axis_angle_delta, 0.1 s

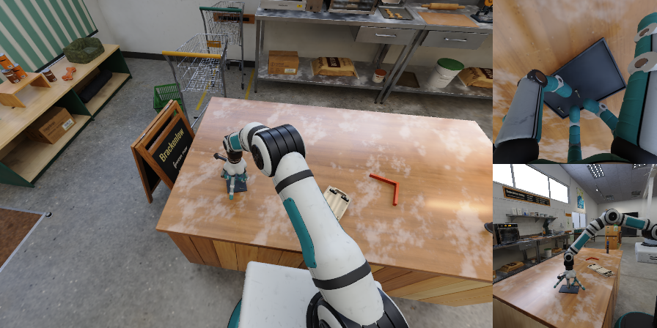R 607 339 24, 0 0 -100, 31 -95 0, 26, tips 0 -21 133, 113 -37 129, 13 17 133, -13 17 133, -112 -36 130. Base. Camera 18 201 900, 61 9 -78, 15 -99 0

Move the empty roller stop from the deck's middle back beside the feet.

position: -0.5 -2.2 2.4; rotation: 0.00 -0.05 1.00 3.8; gripper: 2.8; thumb: 0.0 0.0 0.0; index: 0.0 0.0 0.0; middle: 0.0 0.0 0.0; ring: -0.1 0.1 0.0; little: -0.1 0.0 -0.1
base: 0.0 0.0 0.0
